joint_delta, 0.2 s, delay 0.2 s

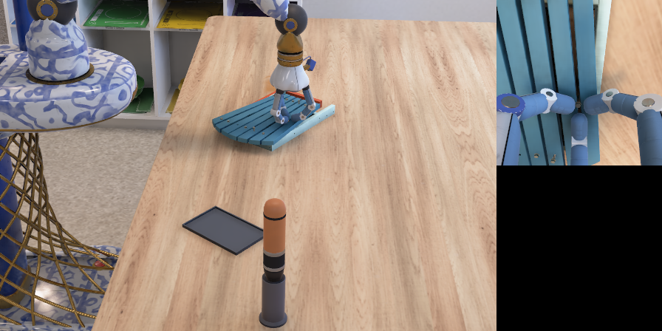R joints -3 53 -4 82 4 45 61, 604 8 38, -1 0 -100, 45 -89 0, 12, tips 0 -14 133, 12 7 132, -12 7 133. Torso joints 521. Base. Camera 632 -1795 903, -6 87 -48, 100 7 0

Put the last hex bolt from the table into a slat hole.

R499503500500500497500501t500500500i500500500m500500500 B500500500
